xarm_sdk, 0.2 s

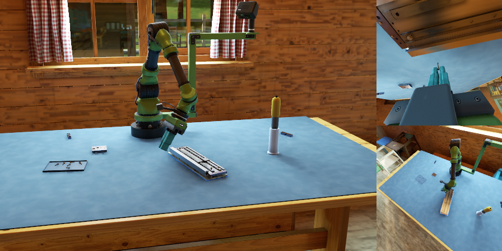R 363 17 56, 13 -49 -86, 97 25 0, 6. Camera 1844 -194 570, -94 20 -28, 20 98 0
arm.set_servo_cartesian([362.9, 17.4, 56.0, -179.8, 30.5, 104.6])
arm.set_gripper_position(54)

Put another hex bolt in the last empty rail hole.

arm.set_servo_cartesian([357.1, 28.4, 61.9, -179.6, 39.1, 105.2])
arm.set_gripper_position(0)
